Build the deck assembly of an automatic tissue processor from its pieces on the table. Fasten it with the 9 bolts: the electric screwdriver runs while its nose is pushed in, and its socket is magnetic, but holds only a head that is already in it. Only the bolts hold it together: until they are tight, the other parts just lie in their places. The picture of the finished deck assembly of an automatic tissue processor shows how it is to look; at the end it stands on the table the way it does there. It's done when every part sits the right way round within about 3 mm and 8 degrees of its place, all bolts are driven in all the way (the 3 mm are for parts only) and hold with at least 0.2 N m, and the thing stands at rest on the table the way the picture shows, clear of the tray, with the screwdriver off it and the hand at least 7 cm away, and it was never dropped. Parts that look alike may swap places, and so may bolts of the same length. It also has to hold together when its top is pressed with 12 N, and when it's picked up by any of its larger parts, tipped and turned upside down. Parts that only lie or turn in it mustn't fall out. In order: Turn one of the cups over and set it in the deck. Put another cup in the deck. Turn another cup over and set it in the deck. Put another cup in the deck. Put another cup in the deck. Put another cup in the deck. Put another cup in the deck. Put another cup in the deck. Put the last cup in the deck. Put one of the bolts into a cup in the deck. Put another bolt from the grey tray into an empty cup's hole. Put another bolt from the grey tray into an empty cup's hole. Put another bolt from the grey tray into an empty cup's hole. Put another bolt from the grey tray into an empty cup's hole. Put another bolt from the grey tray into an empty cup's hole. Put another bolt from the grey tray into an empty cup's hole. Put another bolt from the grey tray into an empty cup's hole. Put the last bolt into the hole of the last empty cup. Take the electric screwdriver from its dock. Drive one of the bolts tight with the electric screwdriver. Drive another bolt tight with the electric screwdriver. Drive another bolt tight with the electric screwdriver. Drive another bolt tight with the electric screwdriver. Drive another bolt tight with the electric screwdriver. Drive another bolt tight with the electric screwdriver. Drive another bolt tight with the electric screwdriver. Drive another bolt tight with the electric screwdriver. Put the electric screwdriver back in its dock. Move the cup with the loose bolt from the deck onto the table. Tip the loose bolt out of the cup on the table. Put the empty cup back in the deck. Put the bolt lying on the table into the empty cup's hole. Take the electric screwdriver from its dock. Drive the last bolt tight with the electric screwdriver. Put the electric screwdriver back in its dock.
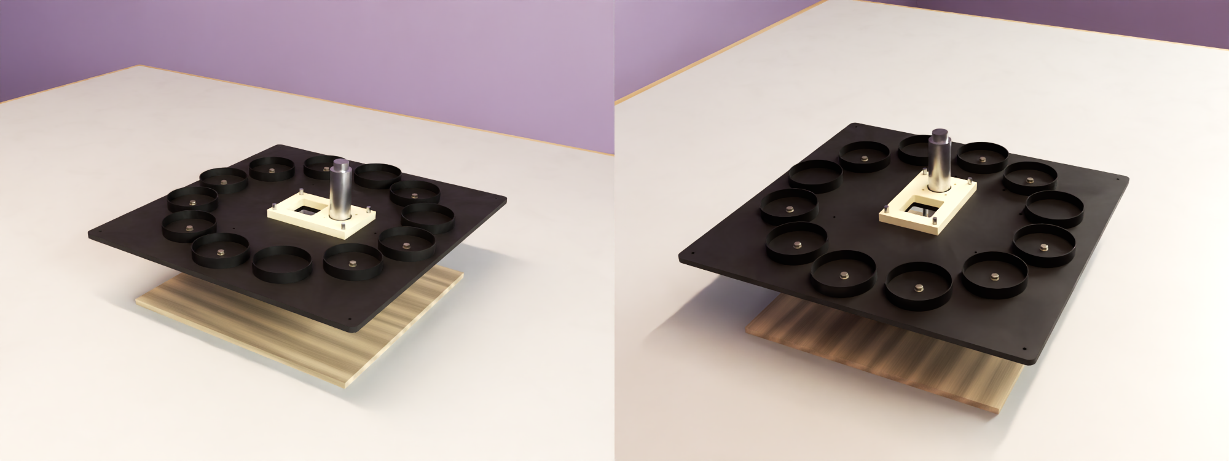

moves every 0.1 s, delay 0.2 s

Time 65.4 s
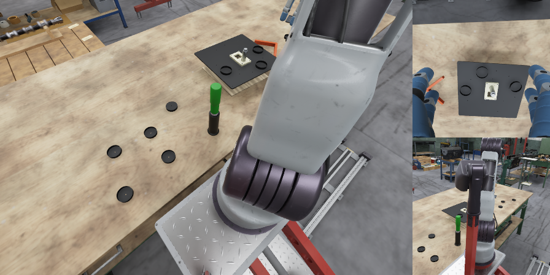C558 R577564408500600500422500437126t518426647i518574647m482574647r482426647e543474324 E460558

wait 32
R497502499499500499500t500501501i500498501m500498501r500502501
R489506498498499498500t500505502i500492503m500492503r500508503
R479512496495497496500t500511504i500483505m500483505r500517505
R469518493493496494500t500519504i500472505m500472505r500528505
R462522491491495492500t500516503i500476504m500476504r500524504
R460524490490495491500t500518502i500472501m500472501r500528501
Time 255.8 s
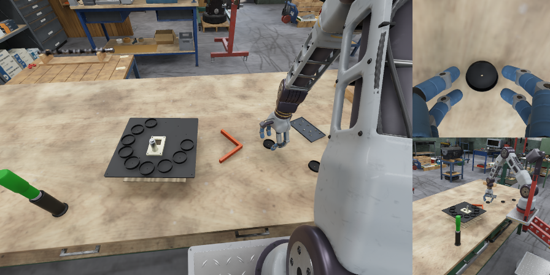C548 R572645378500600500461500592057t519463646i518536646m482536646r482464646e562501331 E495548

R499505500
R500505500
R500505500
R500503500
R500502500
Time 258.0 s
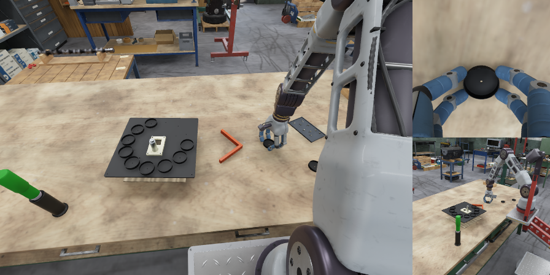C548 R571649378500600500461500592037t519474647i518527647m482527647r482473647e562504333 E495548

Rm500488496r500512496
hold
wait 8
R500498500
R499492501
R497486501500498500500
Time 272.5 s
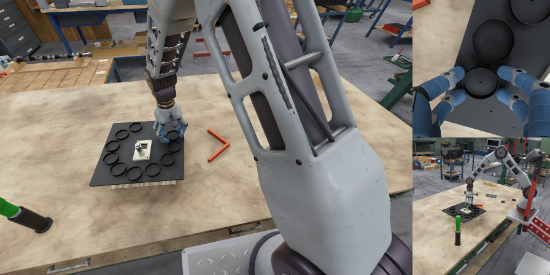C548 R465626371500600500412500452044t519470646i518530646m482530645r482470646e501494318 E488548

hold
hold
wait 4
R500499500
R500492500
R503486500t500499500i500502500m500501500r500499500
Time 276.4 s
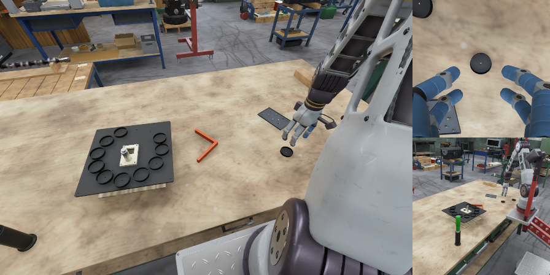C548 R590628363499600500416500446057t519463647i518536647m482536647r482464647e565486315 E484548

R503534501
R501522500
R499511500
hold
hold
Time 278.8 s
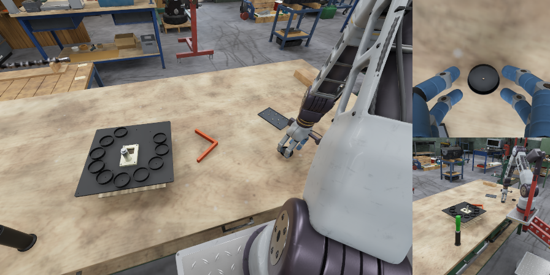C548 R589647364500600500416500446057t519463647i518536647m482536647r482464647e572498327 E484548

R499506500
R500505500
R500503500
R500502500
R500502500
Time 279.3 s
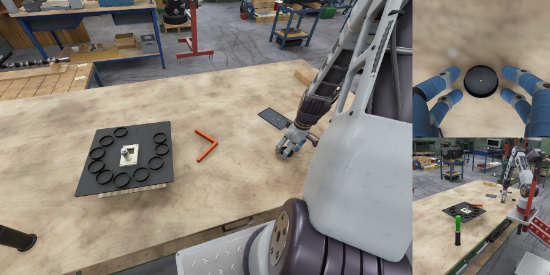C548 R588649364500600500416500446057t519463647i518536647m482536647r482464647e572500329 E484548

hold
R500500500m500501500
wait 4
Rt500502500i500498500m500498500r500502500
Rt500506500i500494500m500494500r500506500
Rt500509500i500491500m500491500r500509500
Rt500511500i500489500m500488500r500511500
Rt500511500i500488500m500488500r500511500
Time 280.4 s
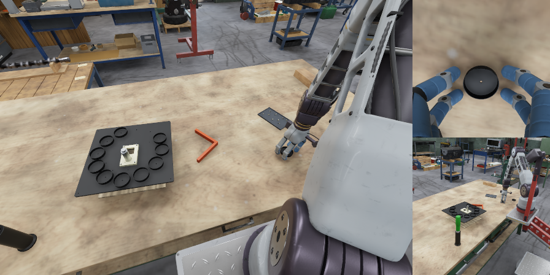C548 R588650364500600500416500446054t519465647i518535647m482536647r482465647e572500329 E484548

Rt500504499i500495499m500494499r500506499
R500500500t500506498i500491497m500490497r500509497
Rt500508496i500486495m500486495r500514495
Ri500487496
Rr500513496
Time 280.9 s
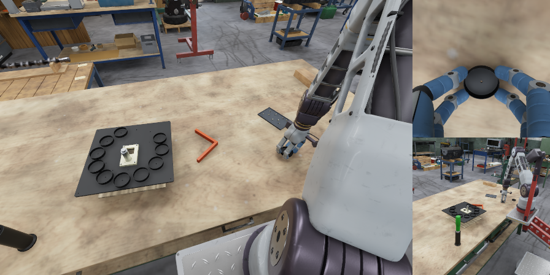C548 R588650364500600500416500446035t519475647i518526646m482527647r482474647e572500329 E484548

Rm500488497
Rt499508498
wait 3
Rt500508498
hold
hold
R500499500
R499493500
R497485500
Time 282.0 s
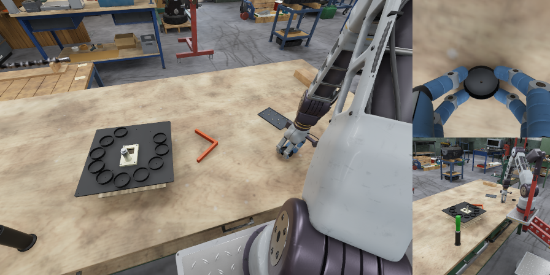C548 R588650364500600500416500446034t519475646i518525646m482526646r482474646e572500329 E484548

R492478500500499500500
R485474501500498500500
R479468502500498500500
R474464503500498500500
R467467503499497500500
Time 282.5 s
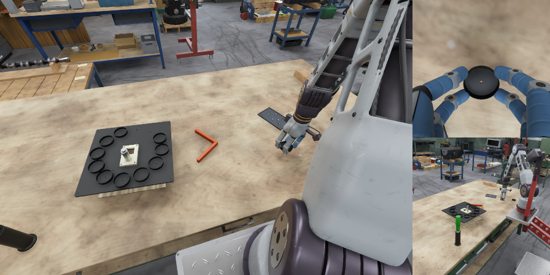C548 R583640364500600501417501444034t519475646i518525646m482526646r482474646e567494324 E484548

R460473504499496500500
R455480504500495501500
R452484504500495501500
R451489505500495501500
R452491505500495500500
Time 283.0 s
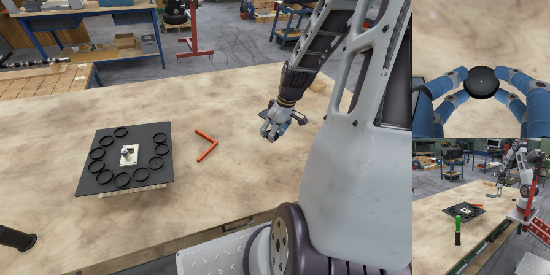C548 R563625366500600501421501439034t519475646i518525646m482526646r482474646e553484315 E484548

R452494505500495500500
R450496506500495501500
R449497505500495501500
R449498504500495501500
R450498504500495501500
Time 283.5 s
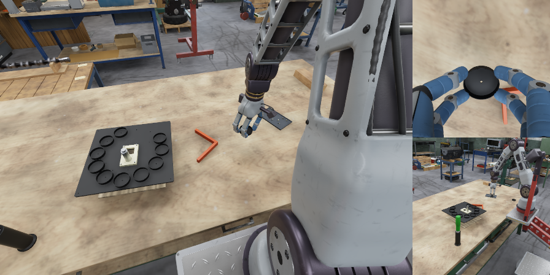C548 R536621369500600500427501432034t519475646i518525646m482526646r482474646e539481314 E484548

R450498505500495501500
R450499505500495500500
R450500506500495500500
R451500504500495501500
R451501503500495501500
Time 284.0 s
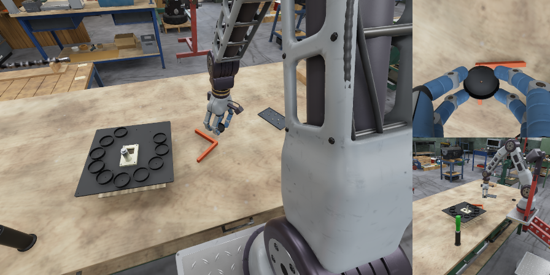C548 R510620372501600500434501425034t519475646i518525646m482526646r482474646e526483315 E484548

R451501504500495501500
R451501505500495501500
R451500506500495501500
R451501506500495500500
R450501506500495500500
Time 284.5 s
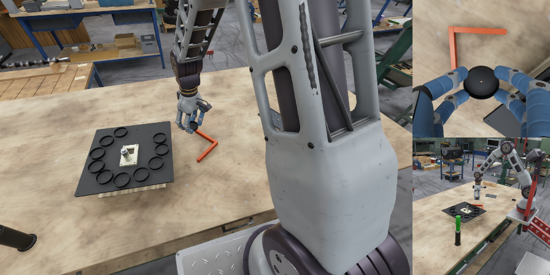C548 R483620375500600500441500419034t519475646i518525646m482526646r482474646e512488317 E484548

R450501505500495501500
R450501505500495501500t500507498
R449502505500495500500
R449505505500495500500
R453507504500496501500
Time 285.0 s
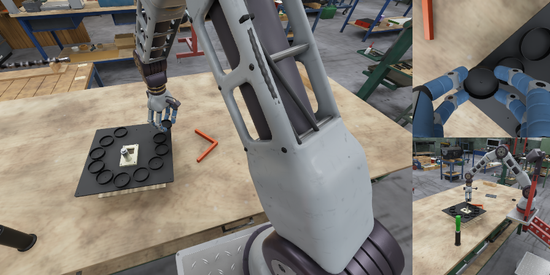C548 R456621378500600500449500414034t519475646i518525646m482526646r482474646e498495319 E484548

R463507503500497501500
R474506502500497501500
R487504501
hold
R500500500
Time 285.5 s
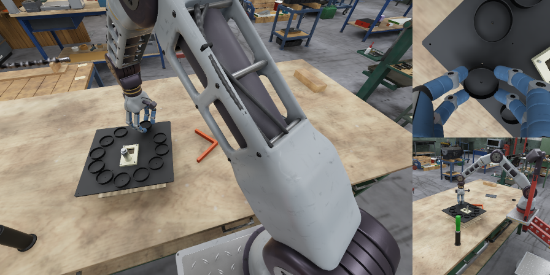C548 R437624380500600500455500411034t519475646i518525646m482526646r482474646e486505322 E484548

hold
hold
R500500500
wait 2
Rt499508498
R501500499
R503501498
R505501498
R506501498
R505501497
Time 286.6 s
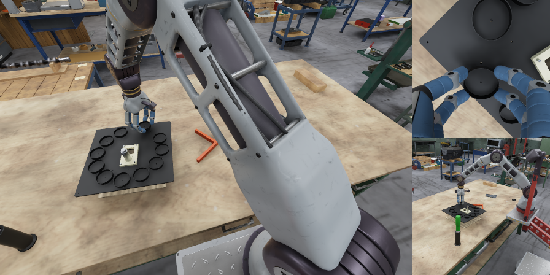C548 R437624380499600500455500411034t519475646i518525646m482526646r482474646e486505322 E484548

R505501497
R505501497
R505501498
R505501498
R505502497
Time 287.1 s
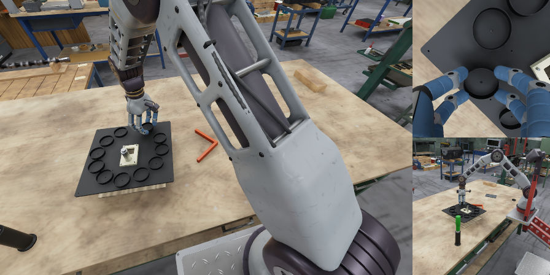C548 R440625378499600500455500411034t519475646i518525646m482526646r482474646e487504321 E484548

R504503497
R503504499
R502505500
R501506500
R500505500
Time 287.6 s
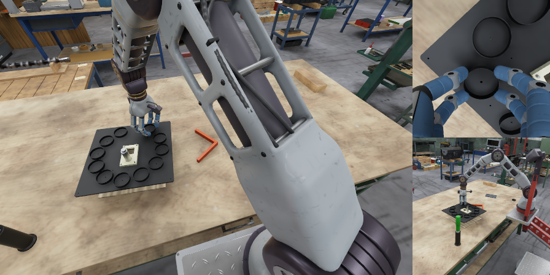C548 R442626377499600500455500411034t519475646i518525646m482526646r482474646e488503321 E484548

R500503500
R500502500
R500502500
hold
R500501500
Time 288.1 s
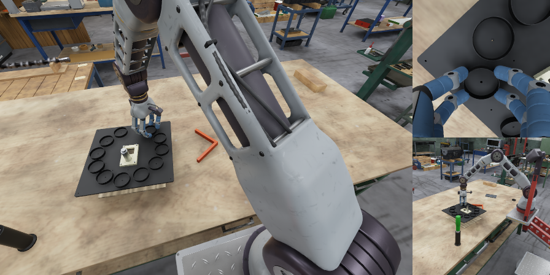C548 R442628377499600500455500411034t519475646i518525646m482526646r482474646e488504322 E484548

R500502500
hold
R500500500
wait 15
Rt500506498i500491497m500490497r500510497
Rt500502499i500496499m500496499r500504499
Rt500499500i500501500m500501500r500499500
hold
Rt500499500i500501500m500501500
Rt500499500i500501500m500501500r500499500
Rt500497500i500503500m500503500r500497500
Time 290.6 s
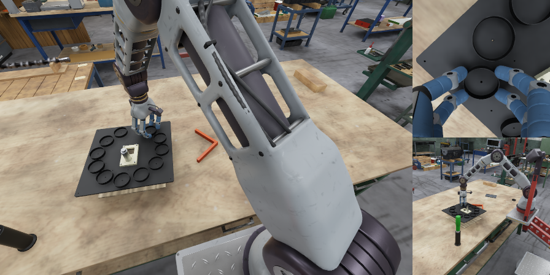C548 R442629377499600500455500411037t519474646i518527646m482528646r482473646e488504322 E484548

Rt500496500i500504500m500505500r500495500
Ri500504500r500495500
Ri500502500m500502500r500497500
Rr500499500
hold
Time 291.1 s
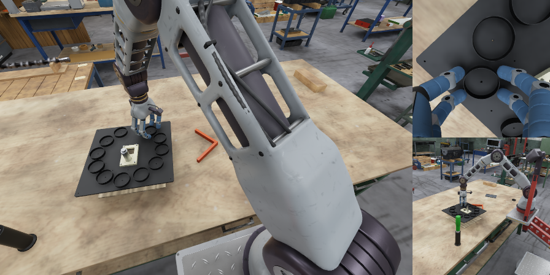C548 R442629377499600500455500411046t519469646i518531646m482532646r482468646e488504322 E484548

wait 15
Rt500499500
hold
hold
Ri500501500
hold
hold
hold
hold
hold
hold
hold
hold
hold
hold
hold
hold
R500499500
R500494500
R502488500500501500500
R512484500500504500500
R525484499500507500500t500499500r500499500
R536489496500508500500
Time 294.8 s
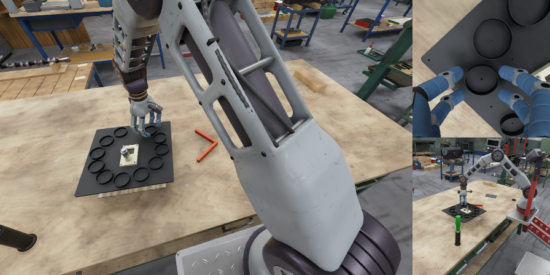C548 R443625377499600500454500411048t519468646i518532646m482532646r482468646e488503321 E484548

R543496493500507500500
R548499494500506500500
R550499495500506500500i500501500m500501500
R550499495500506499500
R549499494500505499500
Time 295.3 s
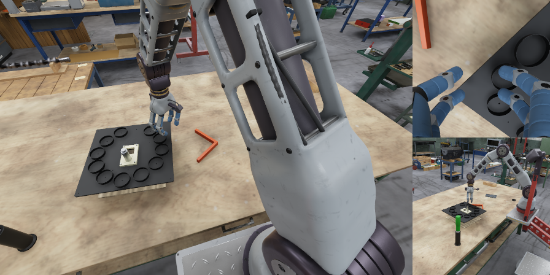C548 R464622375499600500442499418049t519467646i518532646m482532646r482467646e500493318 E484548

R548499494500505500500
R548498495499505500500t500499500i500501500m500501500r500499500
R549498496500505499500
R550499495500505499500
R550499494500506499500
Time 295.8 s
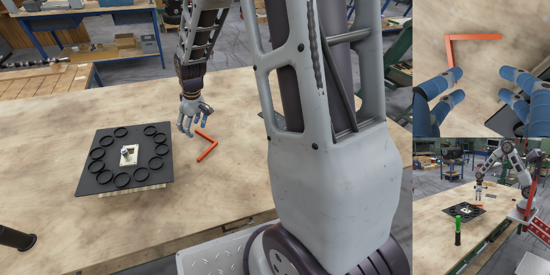C548 R490621371499600500435499424050t519467646i518533646m482533646r482467646e514486316 E484548

R549500495500506499500t500499500i500501500
R549501495500505500500
R550502495500505500500
R550502494500505499500
R549501495500505499500m500501500r500499500
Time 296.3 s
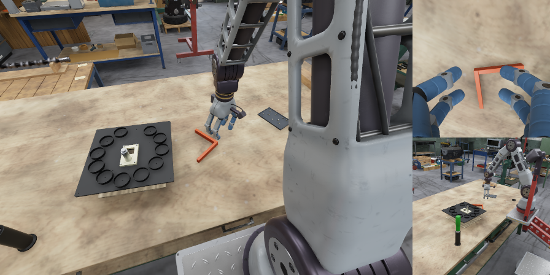C548 R517621368499600500427499431052t519466646i518534646m482534646r482467646e527482313 E484548

R548500495500505499500
R548499494500505499500
R548498493500505499500
R549497494500505500500t500499500i500501500m500501500r500499500
R549498494499505500500
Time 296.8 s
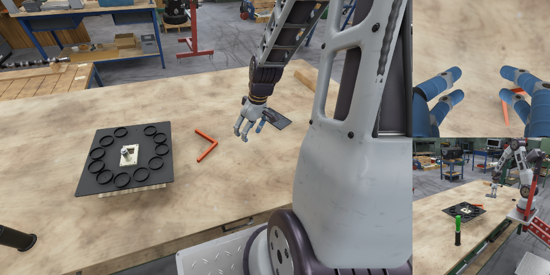C548 R543621365499600501421500438052t519466646i518534646m482534646r482466646e540480312 E484548

R549499495499505499500
R549501495500505499500
R549501494500506499500i500501500m500501500r500499500
R548502494500506499500
R548502494500505499500
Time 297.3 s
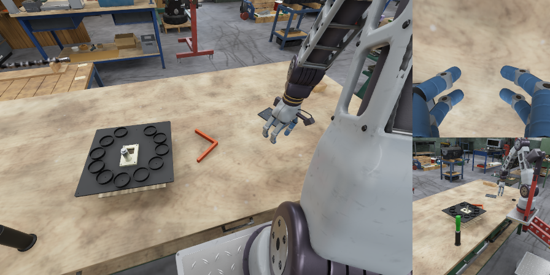C548 R569621361499600500416499446054t519465646i518535646m482535646r482465646e553480309 E484548

R549502496500505499500
R549502497500505499500t500499500
R548503497500505500500
R549503496500506500500
R550504495500506499500
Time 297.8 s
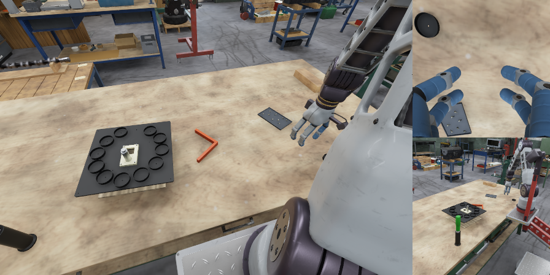C548 R595622358499600500411500454054t519465646i518535646m482535646r482465646e566483309 E484548

R550505494500505499500t500499500i500502500m500501500r500499500
R549506494500505499500
R549508496500506499500
R547512496500506499500
R544516496500506500500i500500501
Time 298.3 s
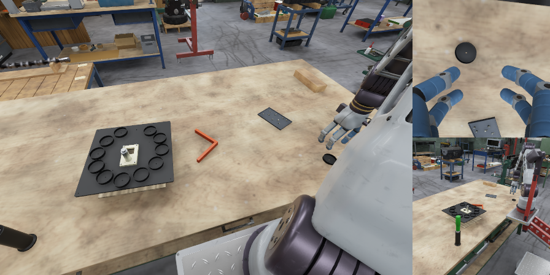C548 R622624355500600501407500464057t519464646i518536646m482536646r482464646e581488309 E484548

R531527496500506500500
R516539497500505499500
R505537498500504499500
R501526500
R500514501
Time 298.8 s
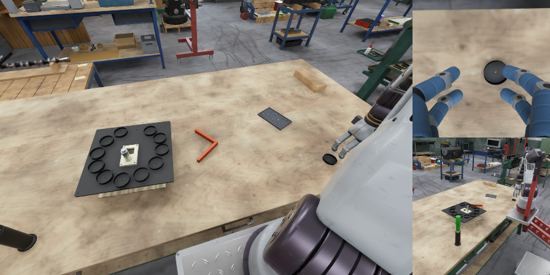C548 R638638353499600500404500474057t519464646i518537647m482536646r482464646e595500312 E484548

hold
hold
hold
hold
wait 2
R499500500
